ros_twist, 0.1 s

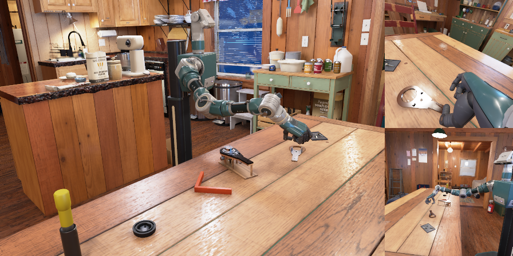R 697 -357 85, -4 40 -91, 99 10 0, 22, tips 17 21 106, 17 72 108, 7 44 74, -10 40 66, -21 39 60. Base. Camera 929 -1643 558, -47 83 -30, 87 48 -4

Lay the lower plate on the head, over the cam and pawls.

twist: {linear: {x: -0.016, y: 0.001, z: -0.129}, angular: {x: 0.00, y: 0.00, z: 0.00}}
gripper: {position: 0.018}
thumb: {thumb_x: 0.000, thumb_y: 0.000, thumb_z: 0.000}
index: {index_x: 0.000, index_y: 0.000, index_z: 0.000}
middle: {middle_x: 0.000, middle_y: 0.000, middle_z: 0.000}
ring: {ring_x: 0.000, ring_y: 0.000, ring_z: 0.000}
little: {little_x: 0.000, little_y: 0.000, little_z: -0.010}
cmd_vel: {linear: {x: 0.000, y: 0.000}, angular: {z: 0.00}}
